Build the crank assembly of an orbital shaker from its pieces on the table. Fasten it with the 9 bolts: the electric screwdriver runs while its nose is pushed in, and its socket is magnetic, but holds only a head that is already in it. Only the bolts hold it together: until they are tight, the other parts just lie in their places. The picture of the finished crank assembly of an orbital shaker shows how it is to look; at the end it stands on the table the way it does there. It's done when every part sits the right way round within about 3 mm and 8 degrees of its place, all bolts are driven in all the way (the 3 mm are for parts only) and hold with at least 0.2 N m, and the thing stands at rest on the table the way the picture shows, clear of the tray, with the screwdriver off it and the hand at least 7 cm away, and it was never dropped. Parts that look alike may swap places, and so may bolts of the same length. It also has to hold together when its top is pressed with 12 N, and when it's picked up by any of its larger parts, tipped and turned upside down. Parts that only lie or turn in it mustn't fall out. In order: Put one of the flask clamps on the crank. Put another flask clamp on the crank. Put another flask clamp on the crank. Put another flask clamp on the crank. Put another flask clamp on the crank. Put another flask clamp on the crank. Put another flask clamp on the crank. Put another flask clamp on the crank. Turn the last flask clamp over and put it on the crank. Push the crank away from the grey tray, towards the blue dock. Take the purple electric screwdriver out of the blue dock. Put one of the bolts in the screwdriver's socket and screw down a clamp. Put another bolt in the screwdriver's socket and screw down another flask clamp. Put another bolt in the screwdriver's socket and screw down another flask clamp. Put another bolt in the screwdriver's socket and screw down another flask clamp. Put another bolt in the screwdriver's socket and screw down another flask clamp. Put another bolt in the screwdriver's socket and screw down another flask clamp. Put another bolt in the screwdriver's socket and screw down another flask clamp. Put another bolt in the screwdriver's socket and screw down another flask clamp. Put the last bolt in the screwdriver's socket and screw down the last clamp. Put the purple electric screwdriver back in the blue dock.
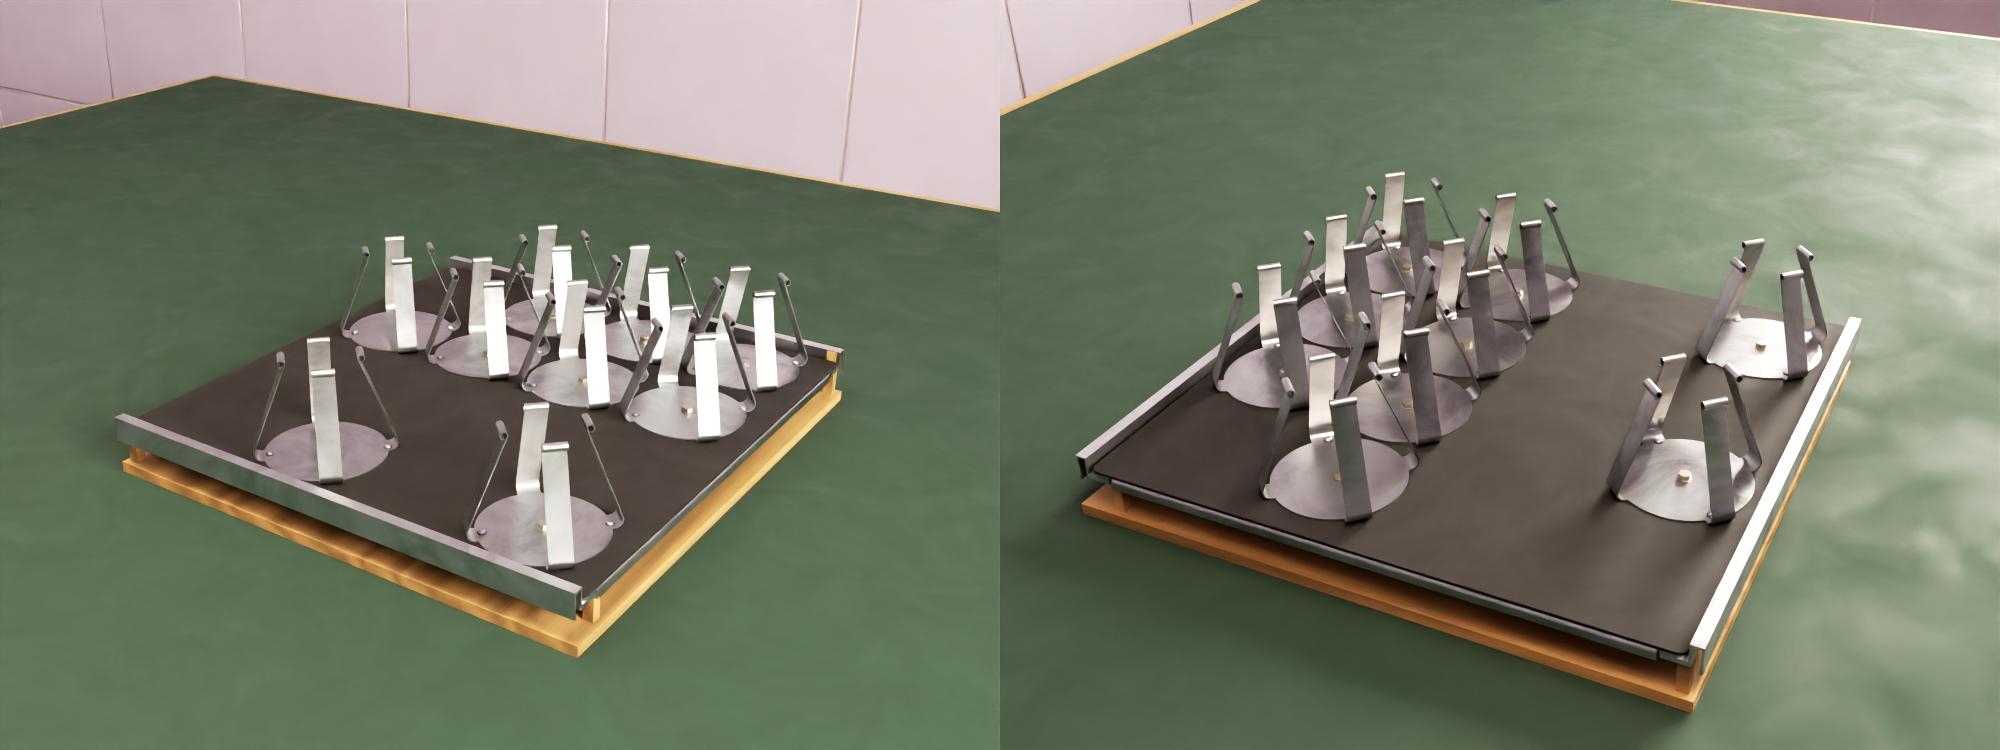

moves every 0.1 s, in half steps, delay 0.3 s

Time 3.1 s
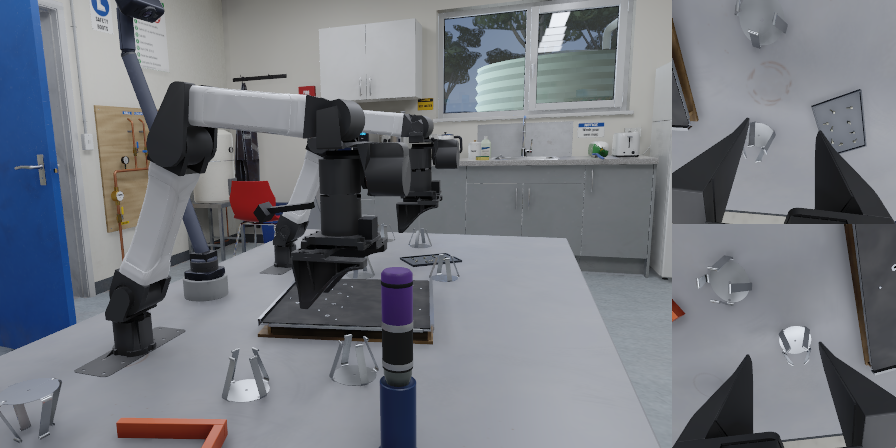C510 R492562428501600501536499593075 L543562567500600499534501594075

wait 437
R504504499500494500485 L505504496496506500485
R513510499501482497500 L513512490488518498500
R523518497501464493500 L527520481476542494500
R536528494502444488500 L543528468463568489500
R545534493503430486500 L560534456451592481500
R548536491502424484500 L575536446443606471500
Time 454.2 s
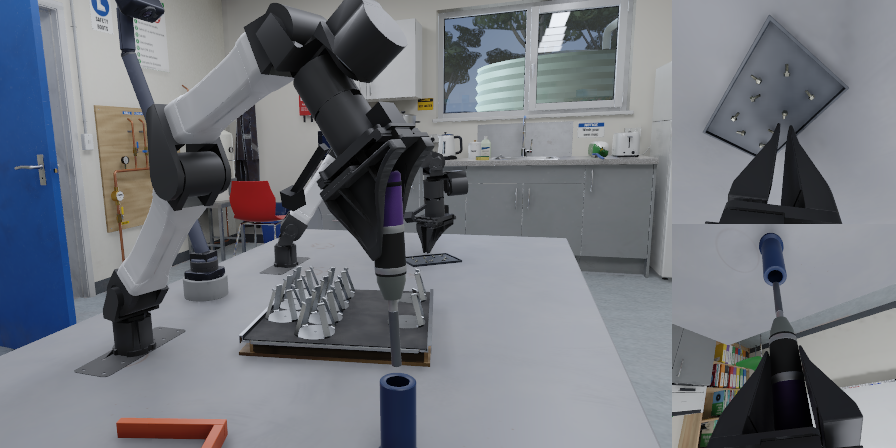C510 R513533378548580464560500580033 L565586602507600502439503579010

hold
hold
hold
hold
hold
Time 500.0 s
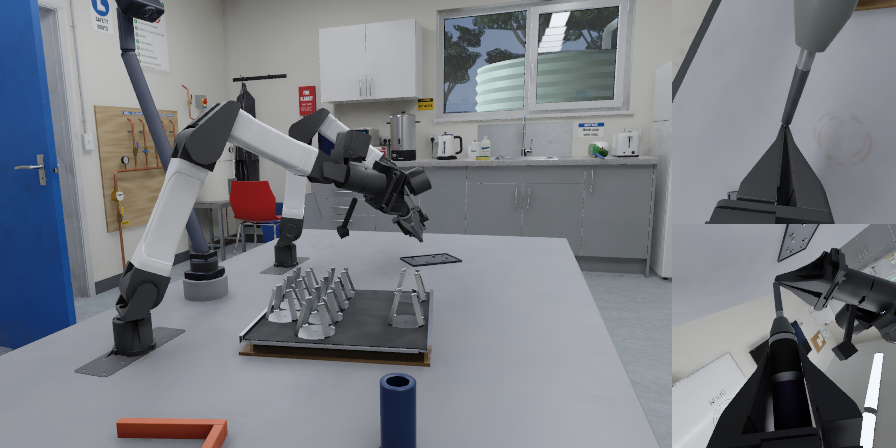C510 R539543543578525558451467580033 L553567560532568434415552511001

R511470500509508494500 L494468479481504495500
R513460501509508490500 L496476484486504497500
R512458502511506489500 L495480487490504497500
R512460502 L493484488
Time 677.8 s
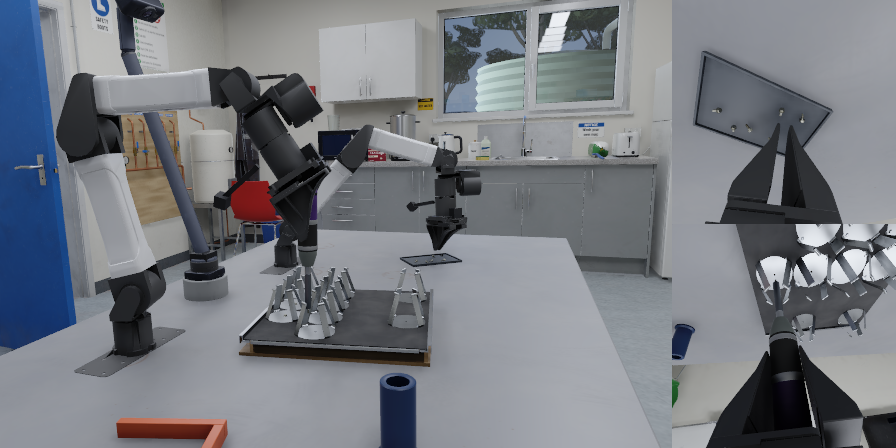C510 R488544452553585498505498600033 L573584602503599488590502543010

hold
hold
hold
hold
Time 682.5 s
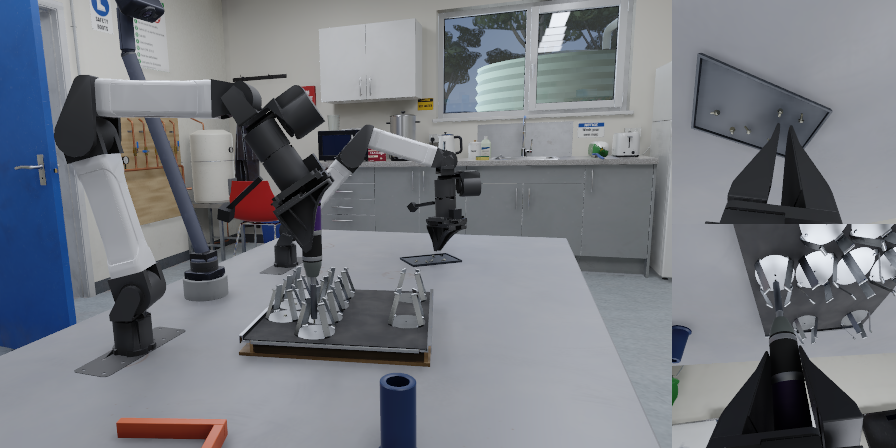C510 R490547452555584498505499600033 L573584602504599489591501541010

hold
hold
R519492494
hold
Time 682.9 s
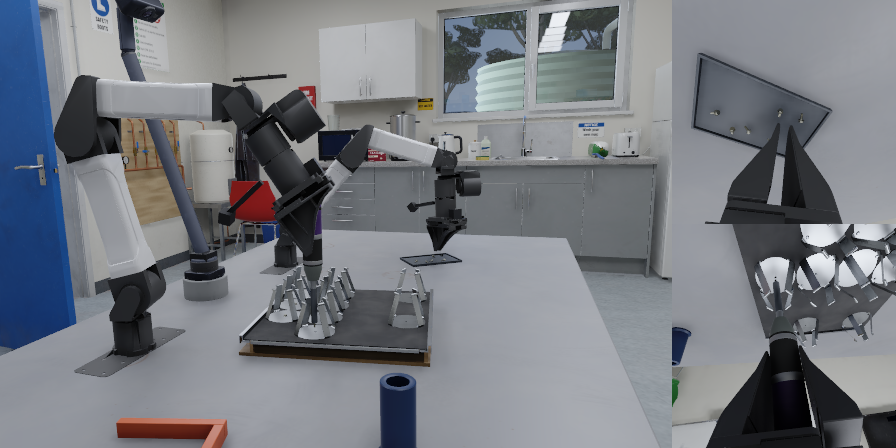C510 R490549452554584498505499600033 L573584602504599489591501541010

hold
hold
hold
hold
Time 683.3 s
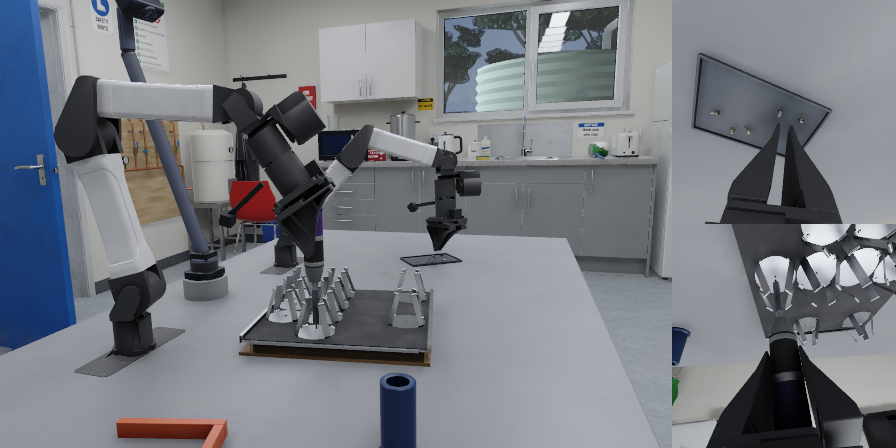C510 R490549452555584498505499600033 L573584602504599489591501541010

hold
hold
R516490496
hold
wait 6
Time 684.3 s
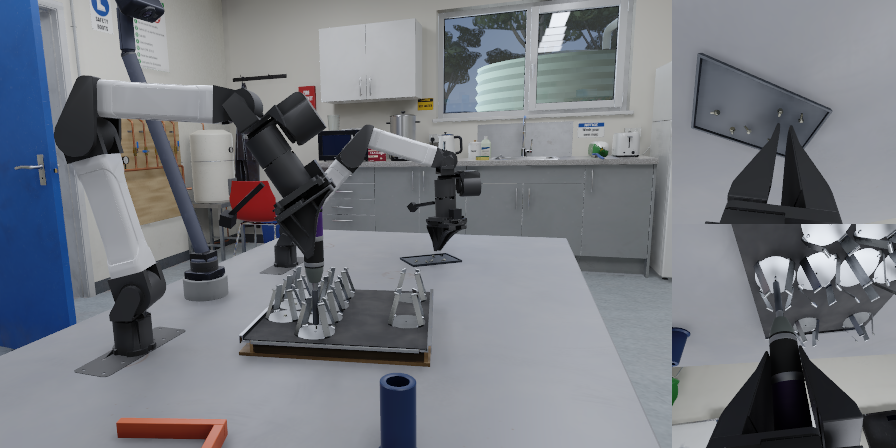C510 R490550452555583498505499600033 L573584602504599489591501541010

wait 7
R514494499
R513498499
R512502497
R513502495
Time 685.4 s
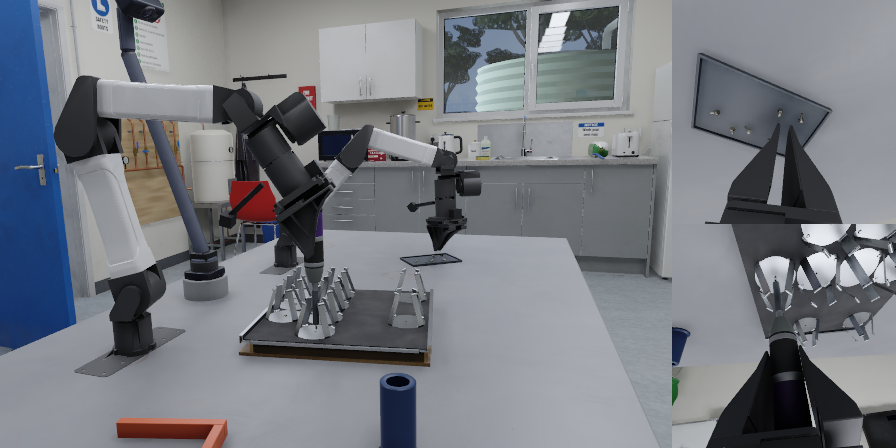C510 R490550452555583498505499600033 L573584602504599489591501541010

R514500492
hold
R515496494
hold
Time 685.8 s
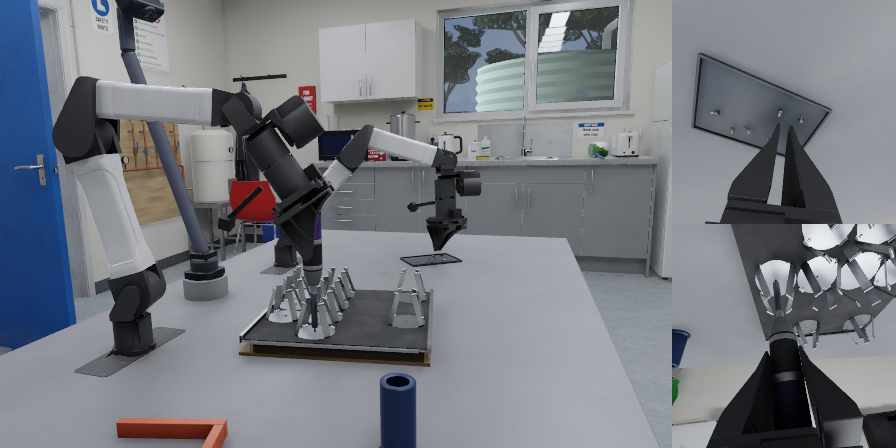C510 R490551452555583498505499600033 L573584602504599489591501541010

hold
hold
hold
hold
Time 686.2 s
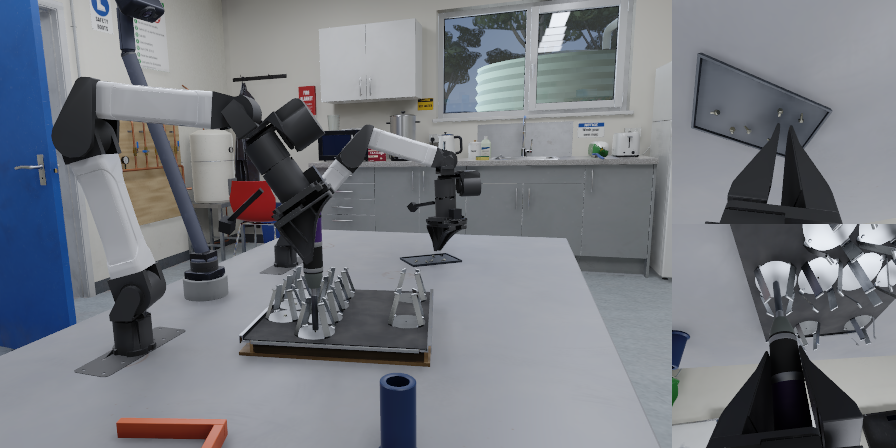C510 R490552451555583497506499600033 L573584602504599489591501541010

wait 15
R512492497500500494500
R507496501501498497500
R499500507504498500500
R490504513506498504500
R483506516507496508500
R476510520511496511500
R470512523512498514500
R471512520
R475510519511498511500
R490504508506500504500
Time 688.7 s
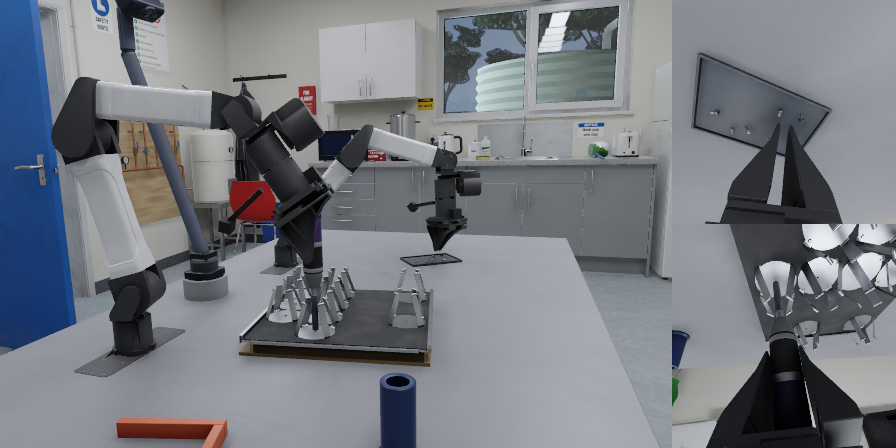C510 R489552452555584499505498600033 L573584602504599489591501541010

R506496500501500497500
R513492495498500494500
R519490493496500491500
R519490493
hold
R517490495497500493500
hold
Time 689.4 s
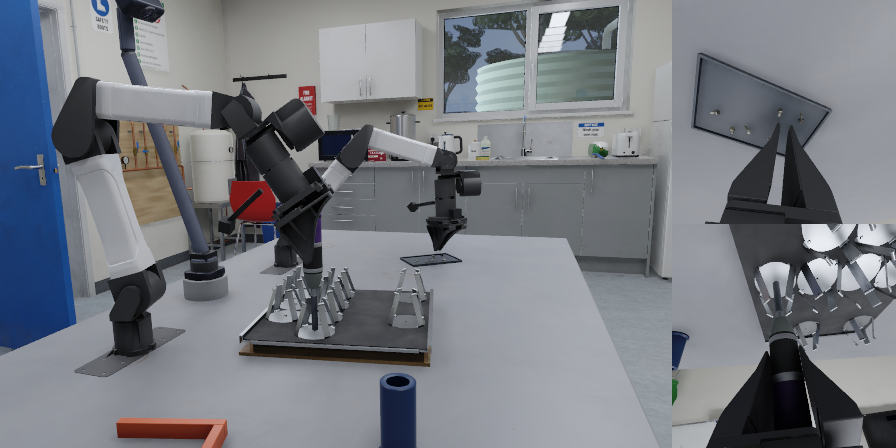C510 R490552452555583498505499600033 L573584602504599489591501541010

hold
hold
hold
hold
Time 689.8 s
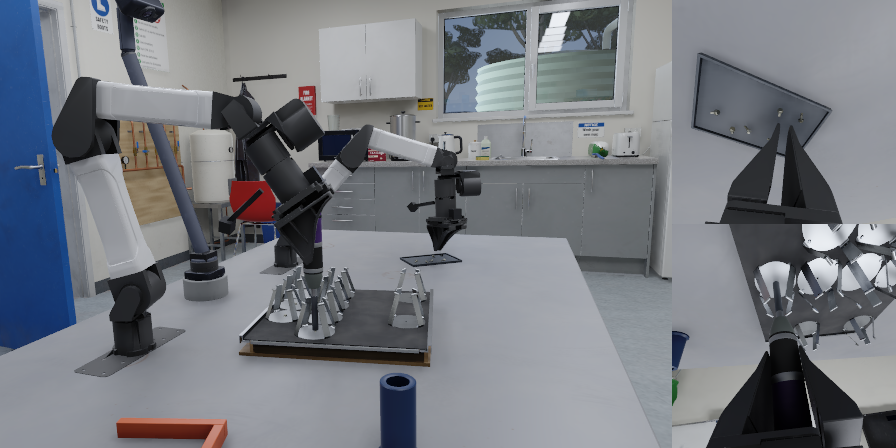C510 R490552452555583498505499600033 L573584602504599489591501541010

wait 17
R511494496498500494500
R505498496497500499500
R497504497499500503500
R488510498498500505500
R481514497497500510500
R478516498498500512500
R477518496
hold
R478518498
hold
R478516498
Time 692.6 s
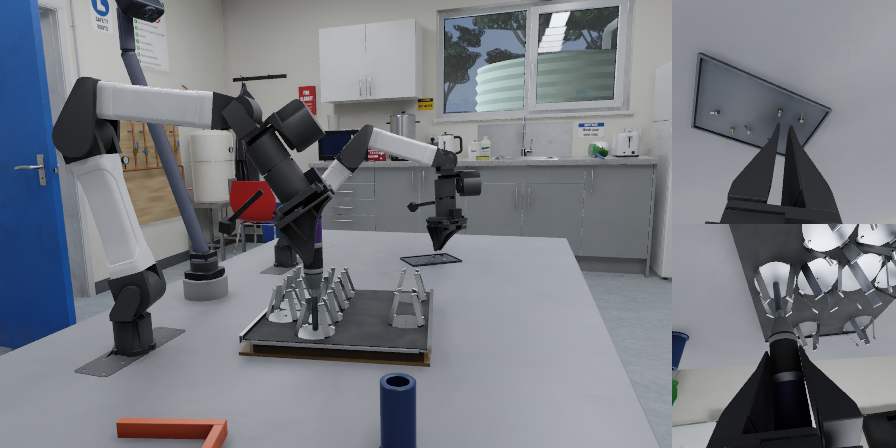C510 R489553452555584498505499600033 L573584602504599489591501541010

hold
hold
hold
hold
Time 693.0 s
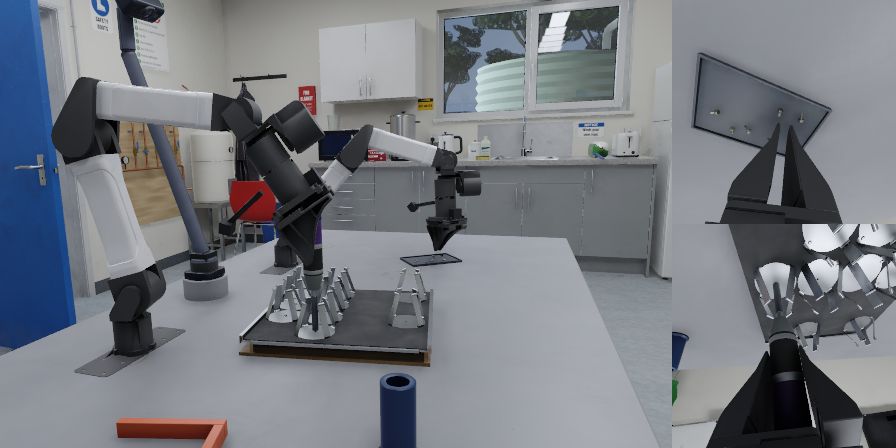C510 R489553452555584498505499600033 L573584602504599489591501541010

R478516498
hold
hold
hold
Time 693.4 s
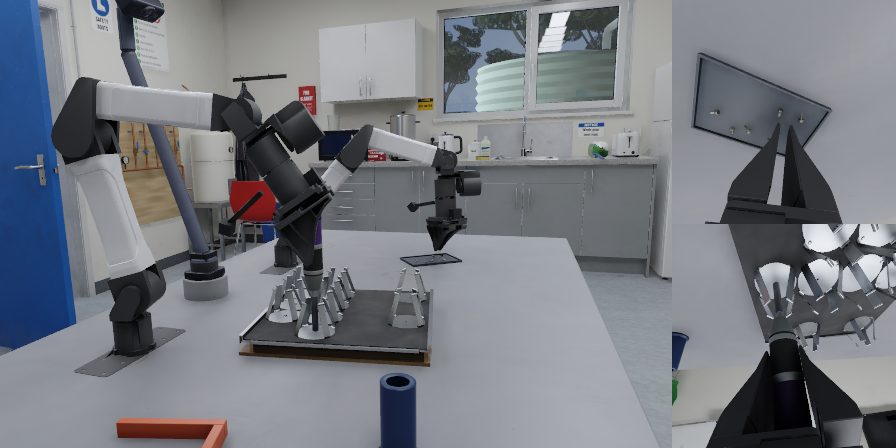C510 R489553452555584498505499600033 L573584602504599489591501541010

R476516499
hold
R478516498
hold
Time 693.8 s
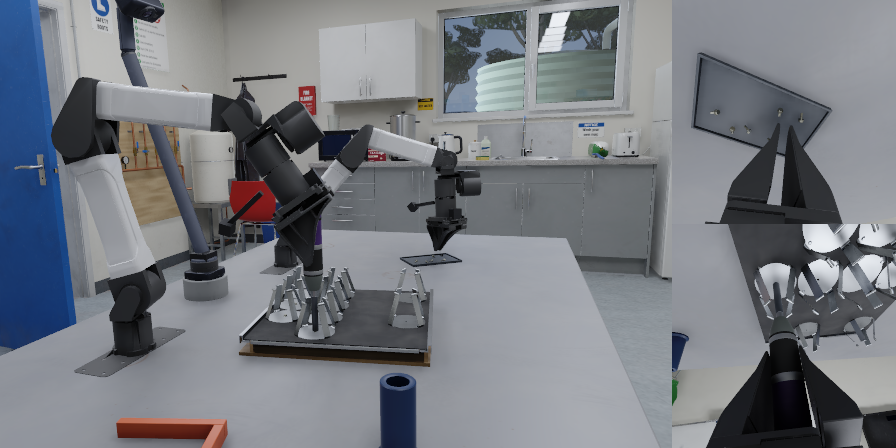C510 R489553452555584498505499600033 L573584602504599489591501541010

hold
hold
hold
hold
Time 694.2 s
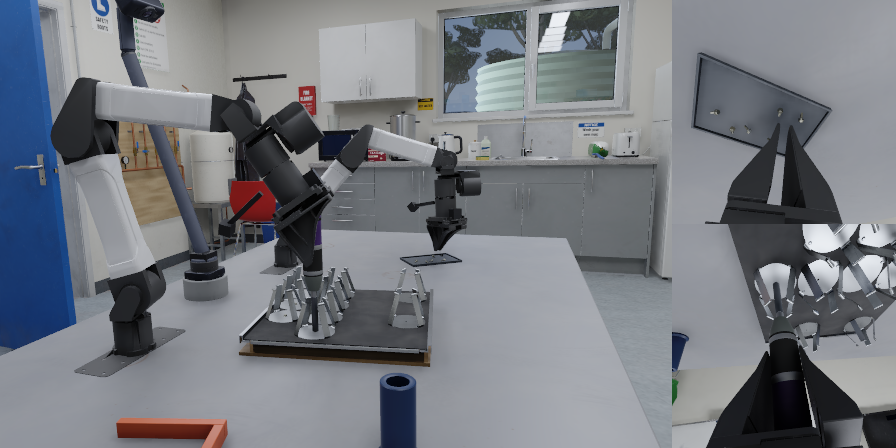C510 R489553452555584498505499600033 L573584602504599489591501541010

hold
R477516496
hold
R478518498
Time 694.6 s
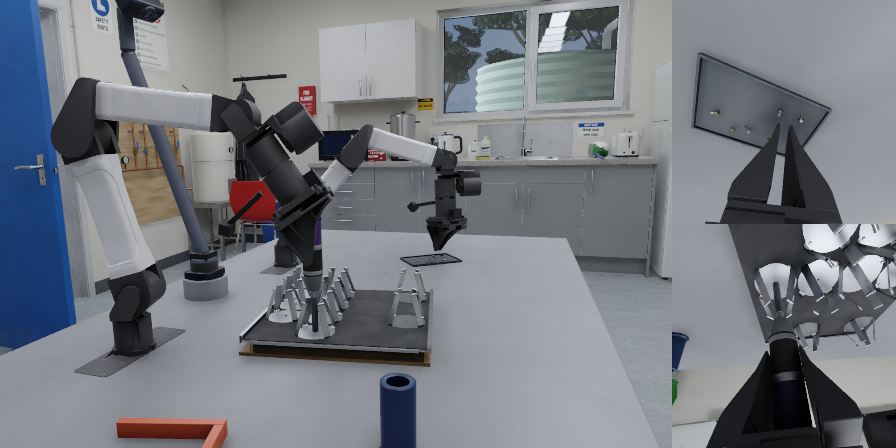C510 R489553452555584498505499600033 L573584602504599489591501541010

hold
hold
hold
hold
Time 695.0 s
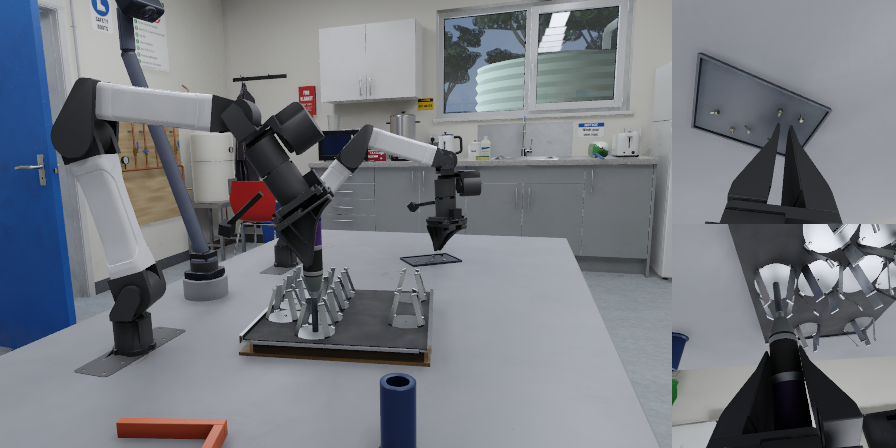C510 R489554452555584498505499600033 L573584602504599489591501541010

hold
R478518498
R477518496
hold
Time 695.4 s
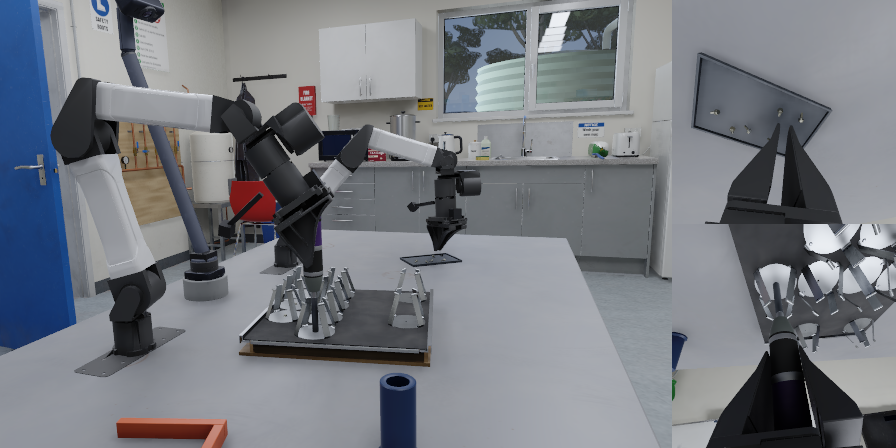C510 R489554452555584498504500600033 L573584602504599489591501541010

hold
hold
hold
hold
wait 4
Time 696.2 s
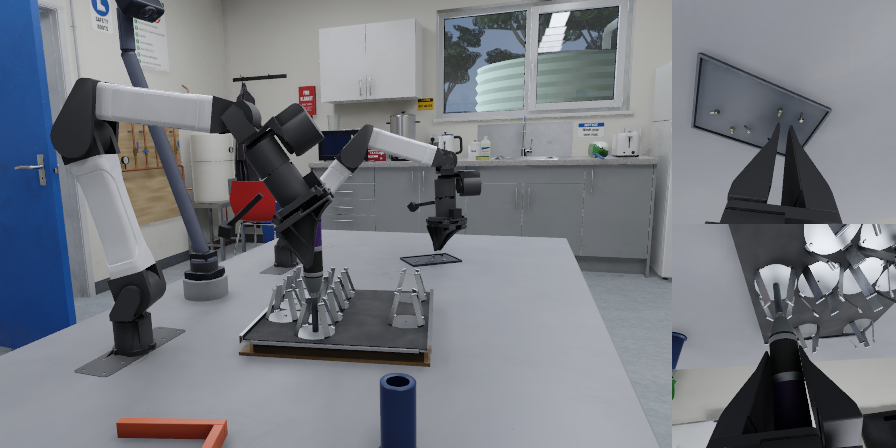C510 R489554452555584498504499600033 L574584602504599489591501541010

hold
hold
hold
hold
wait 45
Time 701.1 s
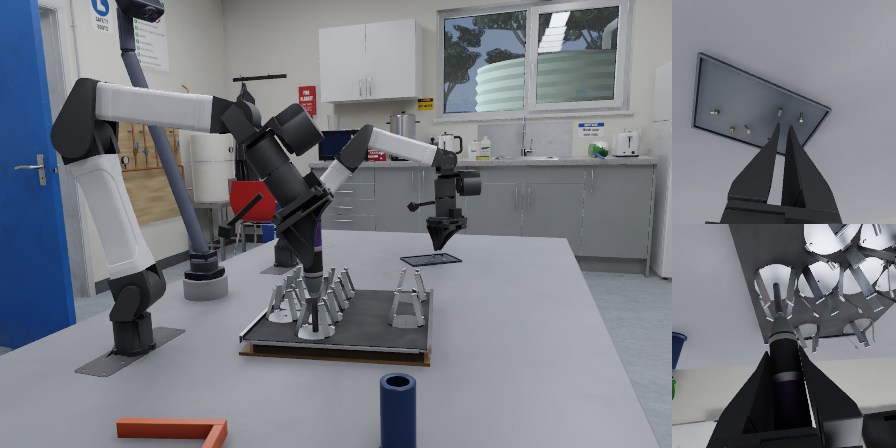C510 R489554452555583498504499600033 L574584602504599489591501541010

hold
hold
hold
hold
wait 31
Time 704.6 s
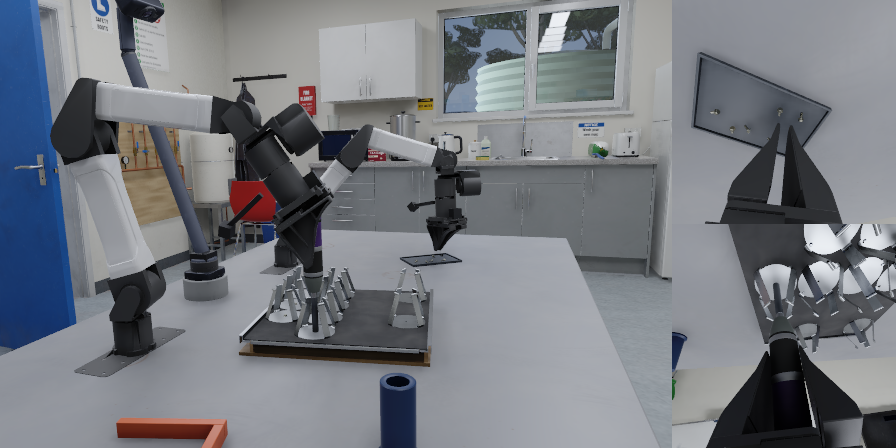C510 R489554452555583498504499600033 L574584602504599489591501541010

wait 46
R480514497 L503500501
R484508498499502509500 L501504502
R490502497500502504500 L498510501
R501496497498502501500 L496516500
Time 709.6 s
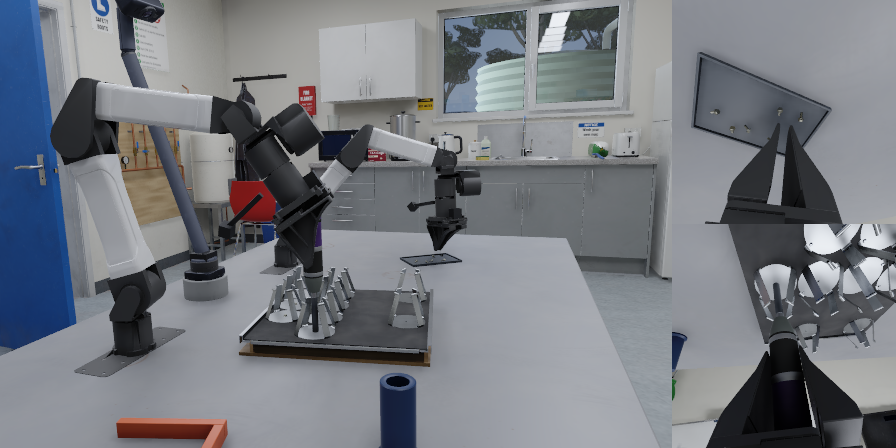C510 R489554452555583498504499600033 L574584602504599489591501541010

R509488496499502496500 L499514496
R516484496499502492500 L503510497
R517480495
R514480499
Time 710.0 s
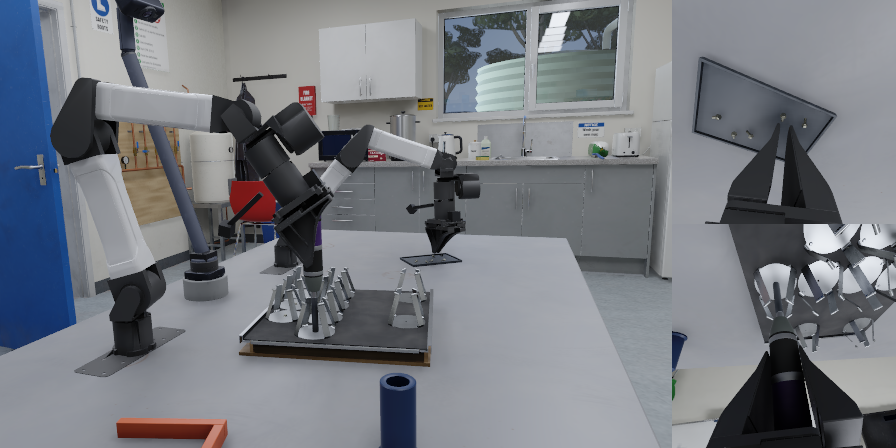C510 R489553452555583498504499600033 L572586602503599489591502541010

R511474500500502496500
R509464501502502495500
R507454501503504497500
R504442500
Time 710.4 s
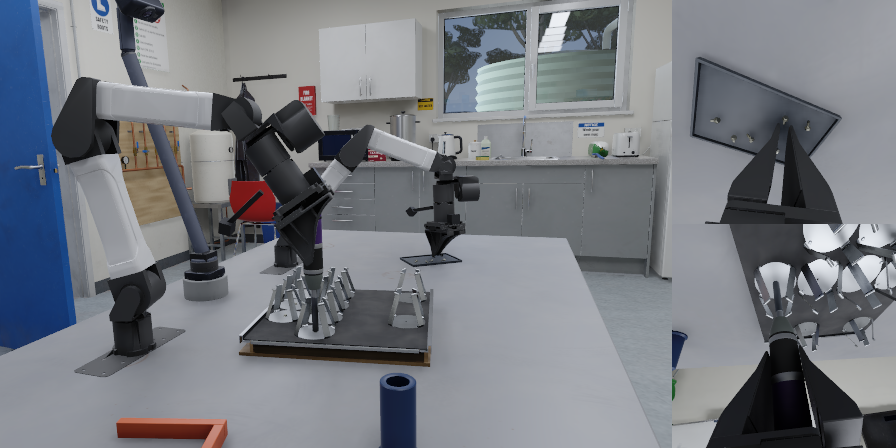C510 R490552452555583498504499600033 L572588601503599489591501541010

R503432501
R502426499503502501500
R498430501
R494442500
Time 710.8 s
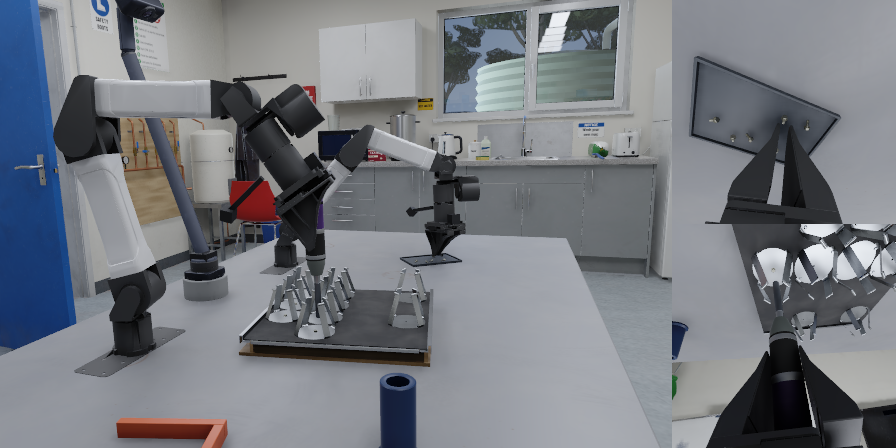C510 R491545452557582498505499600033 L572588601504599489591501541010

R491460504
R491476504
hold
hold
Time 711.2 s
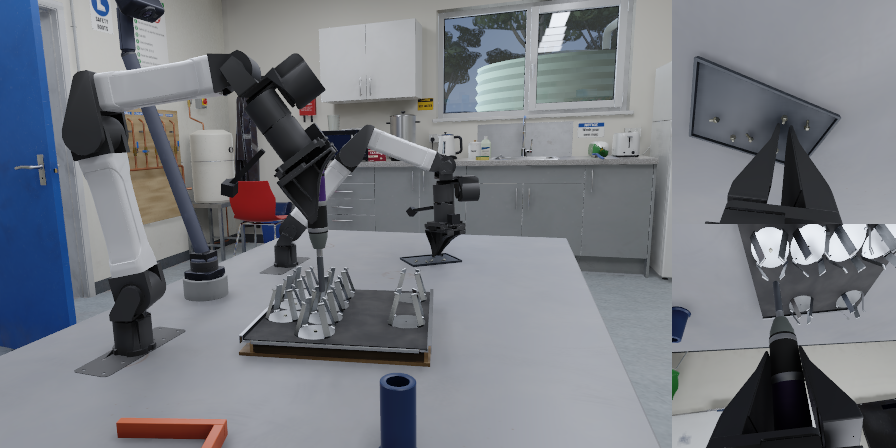C510 R492535451558582498505499600033 L572588601504599489591501541010

hold
hold
hold
hold
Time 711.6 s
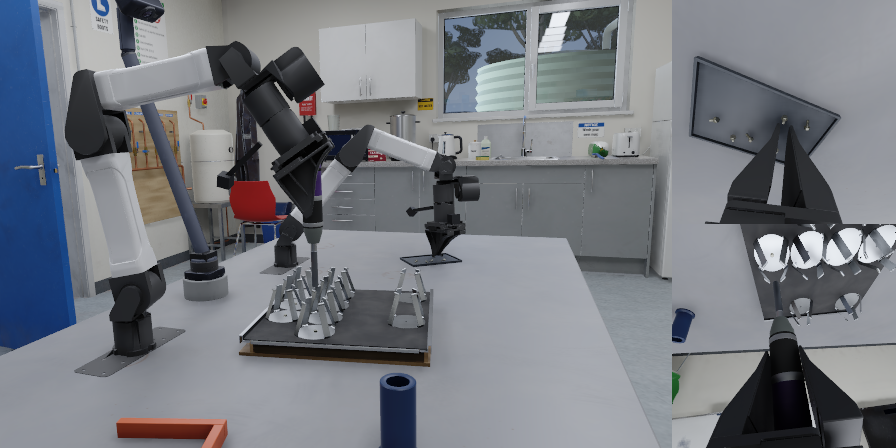C510 R490533452555583498505498600033 L572588601504599489591501541010

hold
hold
hold
hold
hold
hold
hold
hold
hold
L503496503
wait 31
L502500506
L500504506
L501506504
L503504503
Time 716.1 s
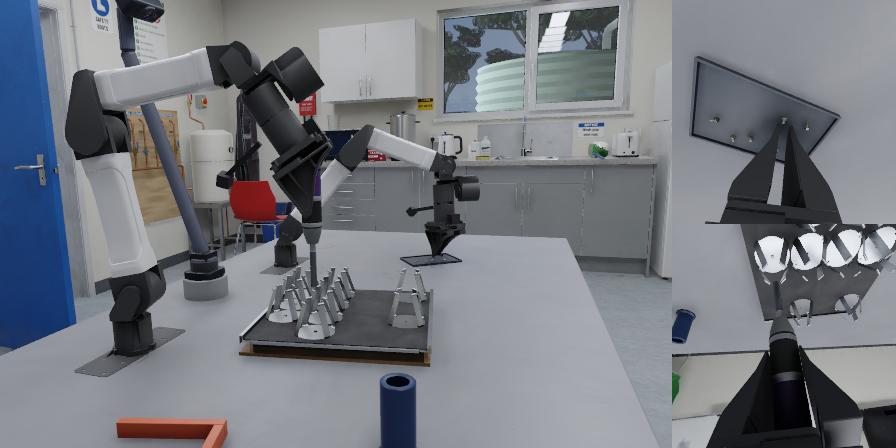C510 R490533452555584498505498600033 L572588601504599489591501541010

L505504502
L505504502
hold
hold
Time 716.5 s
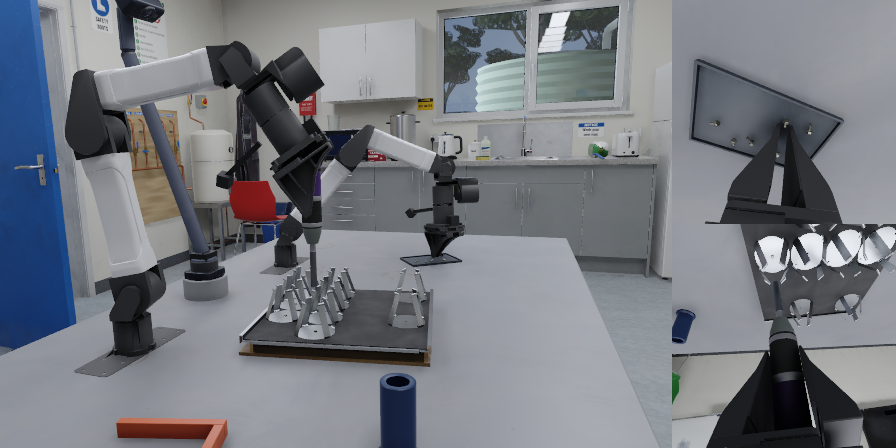C510 R490533452555584498505498600033 L572589601503599489591501541010

L505498502
L505496502
hold
L505496502501500497490
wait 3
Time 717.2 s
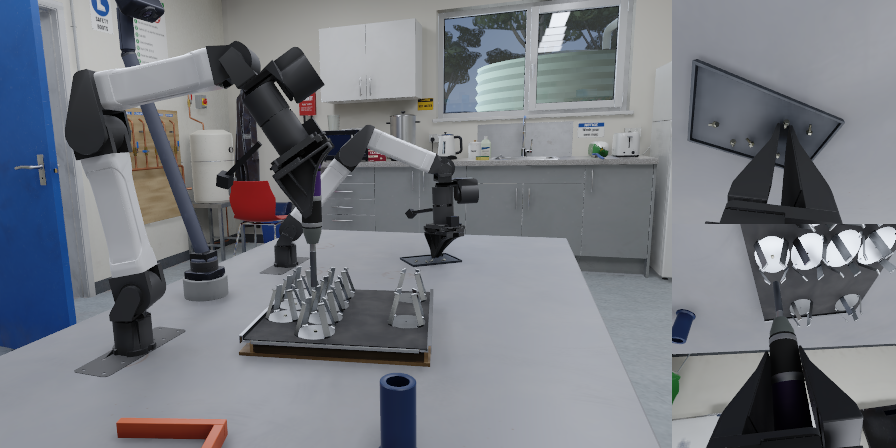C510 R490533452555584498505498600033 L572589601504599489591501541010

hold
hold
hold
hold
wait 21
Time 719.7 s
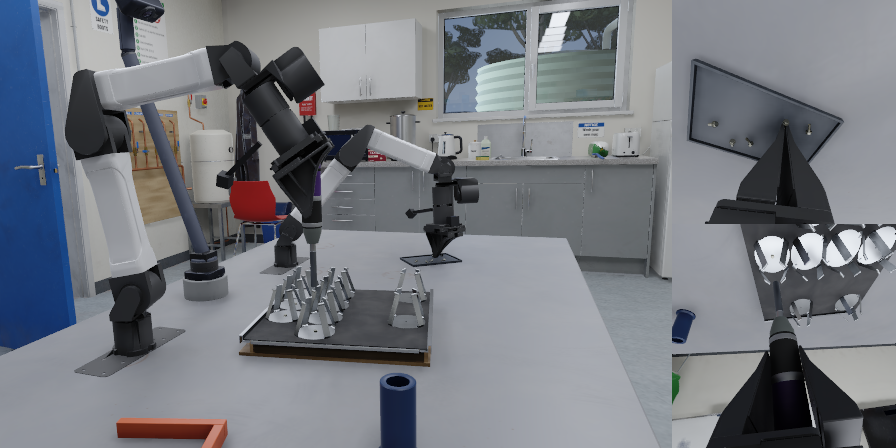C510 R490533452555584498505498600033 L572589601504599489591501541001

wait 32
R517494506503500492500
R531492513506498487500
R558492526506494483500 L503496503
R589490544507490475500 L501494502
R616486563508486467500 L500486500500500500500
R634476582511484459500 L500472496497498499500
R642470596514484454500 L496460491494492500500
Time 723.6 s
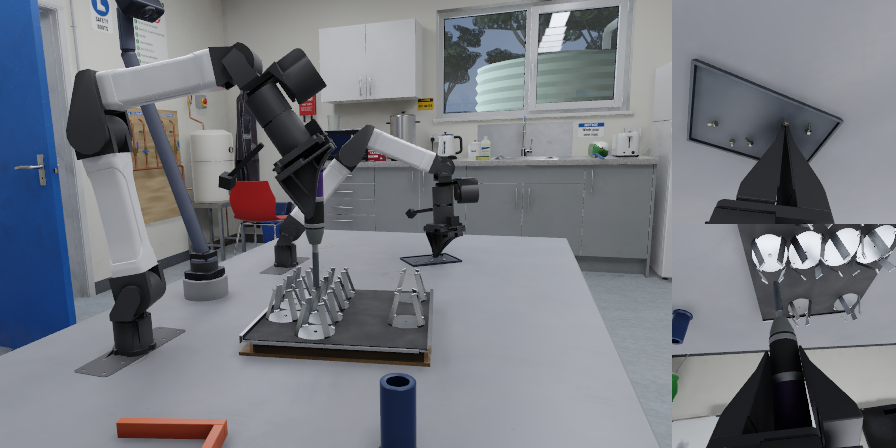C510 R492534453555583500504497600033 L572589601504599489591501541001

R642466607517482450500 L487452484490482502500
R638464617519482451500 L474458474485460506500
R633460628521480451500 L465474462478434509500
R629458634523480450500 L459490445468408513500
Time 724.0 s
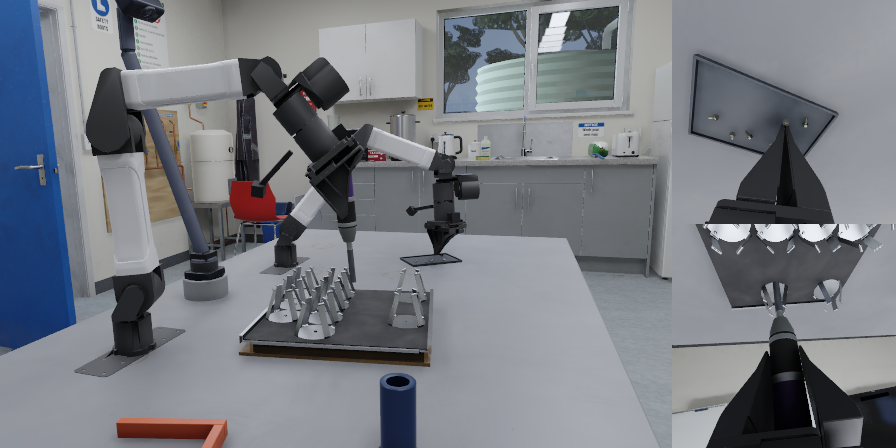C510 R506535465563577508494494600033 L573586601506599488591500542001

R621458635526480451500 L455500430461388516500
R611460637527480450500 L460498417456374520500
R599466639530480451500 L470494409451368522500
R589470646531478453500 L480486402448364525500
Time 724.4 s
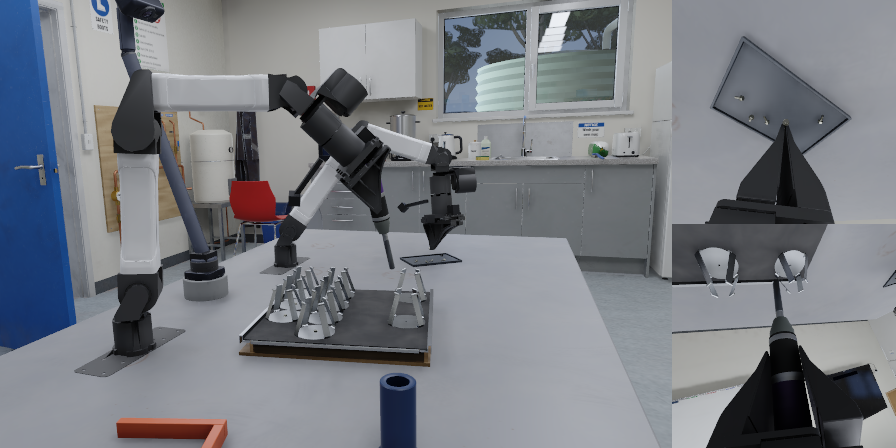C510 R521535482572566520483489598033 L568583597506598481577508563001

R578474652533478454500 L485480398445364531500
R567472656535476454500 L491470398441366536500
R556466661537476453500 L498462399439368542500
R545462661538476455500 L505456405438372549500
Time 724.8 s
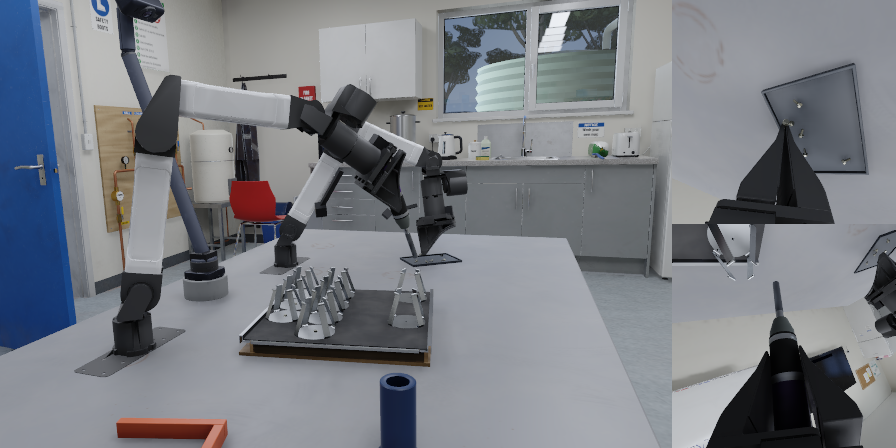C510 R532538501577554533471484594033 L560583586509594467529530591001

R535458658540474456500 L513450413435376554500
R528456646539476458500 L516446422434382557500
R523456627536480462500 L519438430433390559500
R524456598532486466500 L517436439437406553500
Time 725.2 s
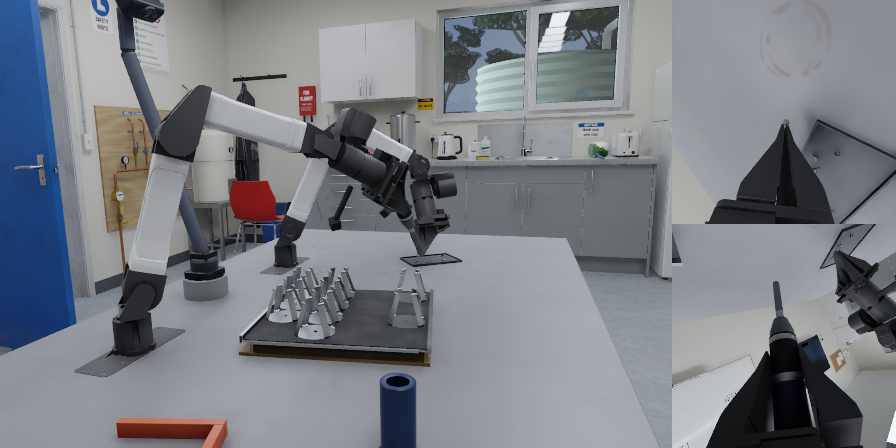C510 R537542523578540548458478588033 L556580574516586451468551580001

R526456565525494471500 L513438447448428542500
R526454537 L510450460463450532500
L507466474480468521500
L504480483
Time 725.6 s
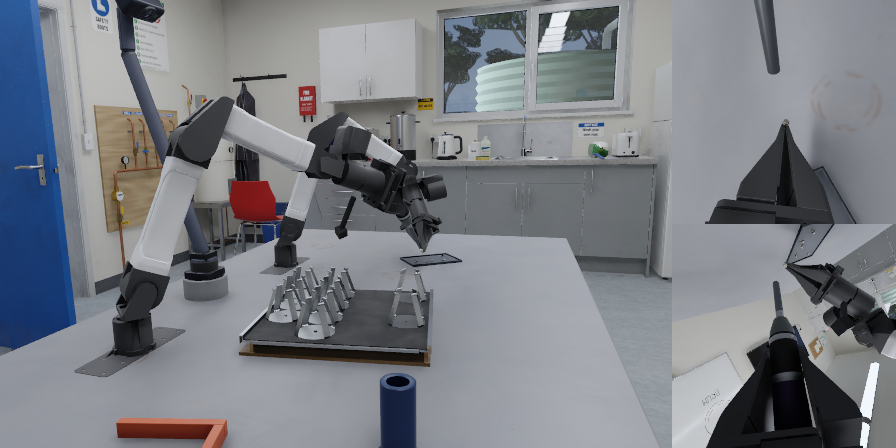C510 R538544540576527559447473581033 L556574565521576438423552538001

R517452510513502484500
R514456509
hold
L504496499500498500500
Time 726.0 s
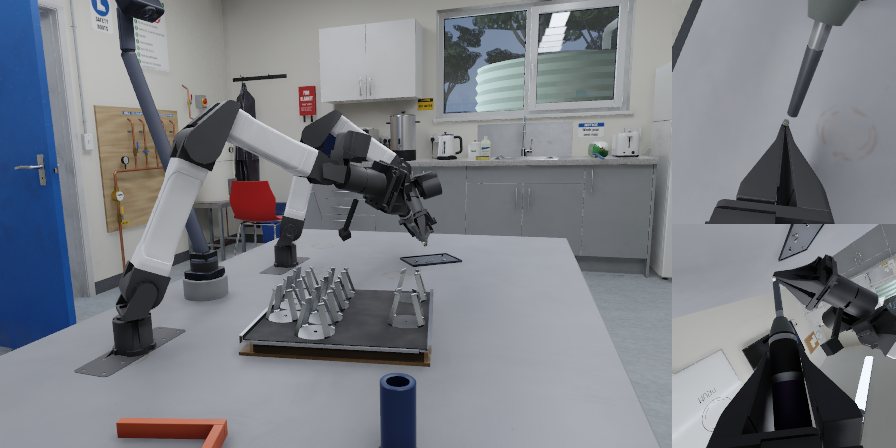C510 R539543542577523560446473580033 L556569561523572434413546520001

L502496499500498500500
hold
hold
hold
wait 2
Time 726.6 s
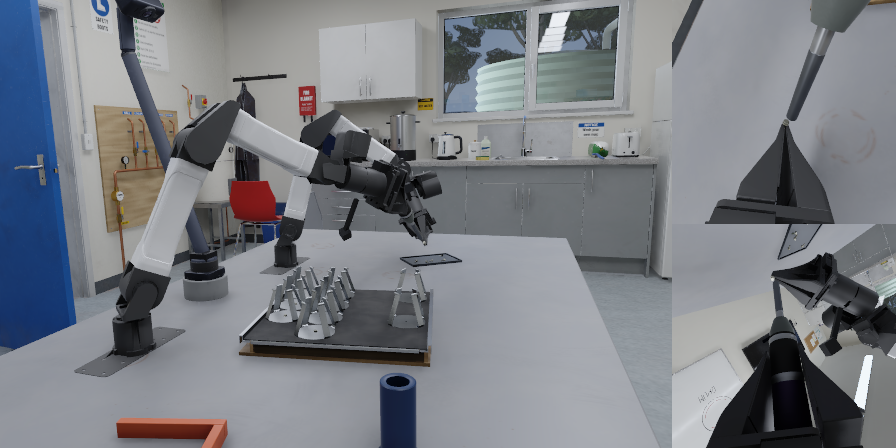C510 R539543542577523560446472580033 L556569561523572434413545518001

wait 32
L499492503
L496488506
L494486502
L492486497
hold
hold
hold
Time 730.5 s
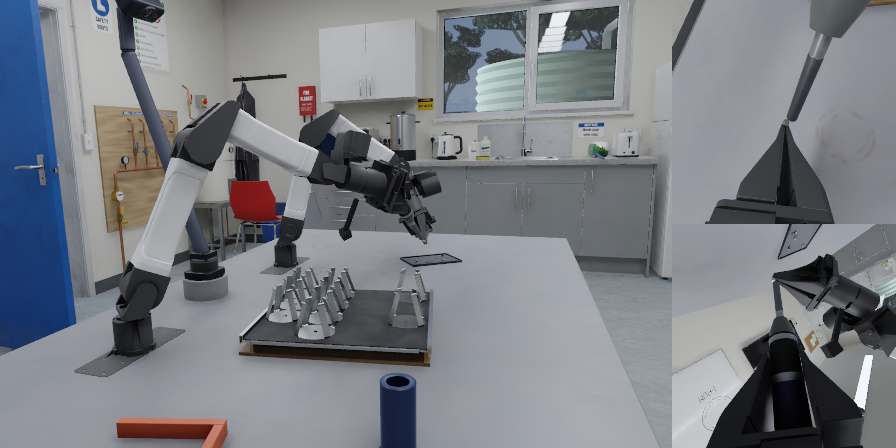C510 R540543542577523560446472580033 L556568561524571434413546518001

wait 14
L496498501
L493498503
L491498504
hold
L494500500
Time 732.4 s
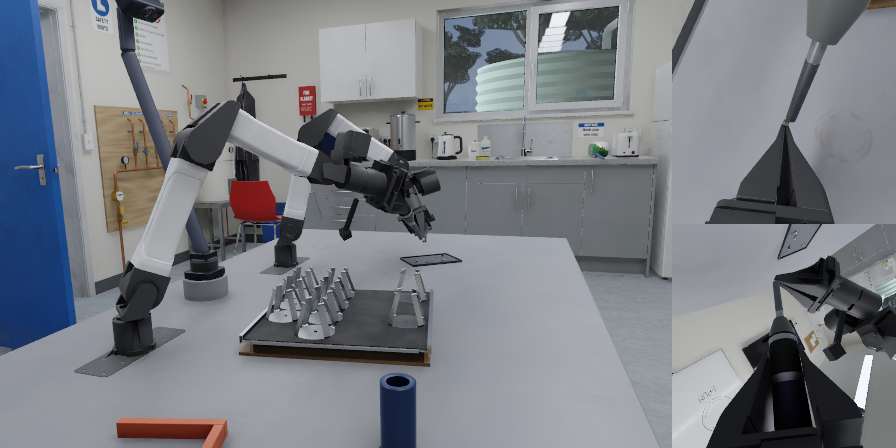C510 R540543542577523560446472580033 L555567561524571434413546518001

hold
hold
hold
hold
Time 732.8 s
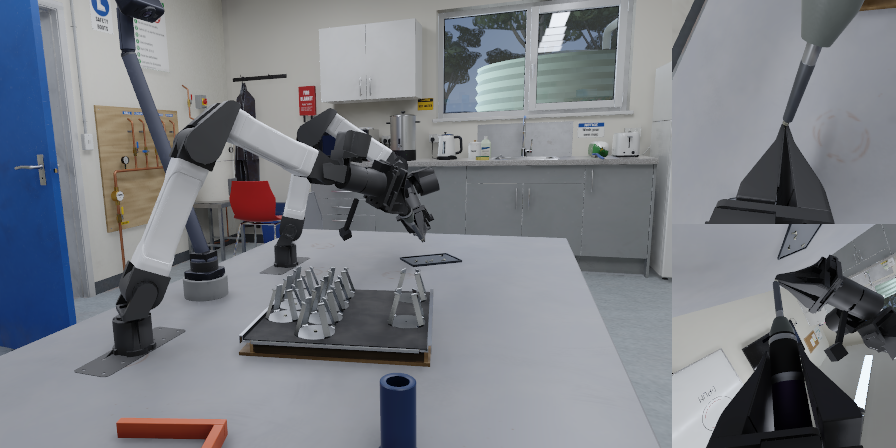C510 R540543542577523560446472580033 L555567561524571434413546518001

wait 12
L497496499
L497496497
L497494497
R511462506510502487500 L494494496498500501500
R511464506 L493492494496500501500
R511470506509502490500 L490490491493500503500
R509476505508500493500 L489486489491502504500
R507480506505500491500 L488482487490504506500
